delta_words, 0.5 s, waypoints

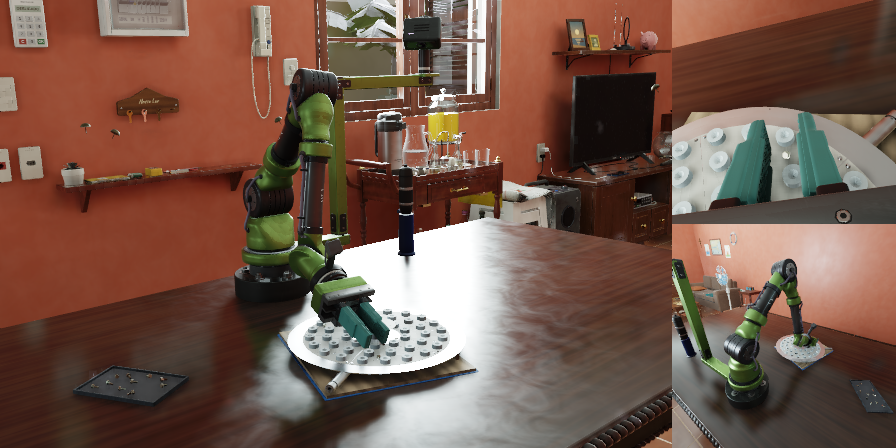R 47 409 1039, 49 39 -78, -84 -1 -54, 24. Camera 1228, -1 21 98, 100 3 0

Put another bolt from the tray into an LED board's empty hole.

R left 34 up 23 near 10 tipaway 2 ccw 3 tipleft 10
